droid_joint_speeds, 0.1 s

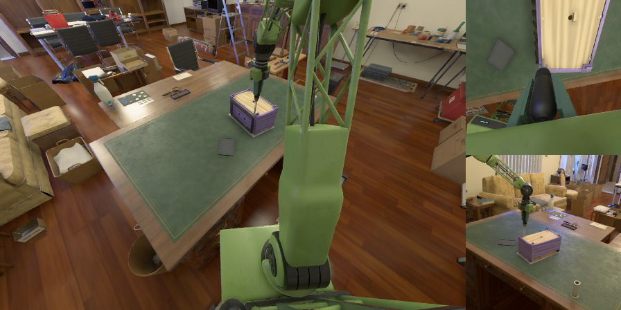R joints 2 29 99 0 51 136, 825 -21 291, 0 0 -100, 67 -74 0, 30. Torso joints 580. Base. Head -5 50. Camera 17 188 737, 64 -6 -77, -9 -100 0

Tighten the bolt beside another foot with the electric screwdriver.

[0.00, -0.01, -0.03, 0.00, 0.03, 0.00, 0.81, 0.000, 0.000, 0.000, 0.00, 0.00, 0.00]
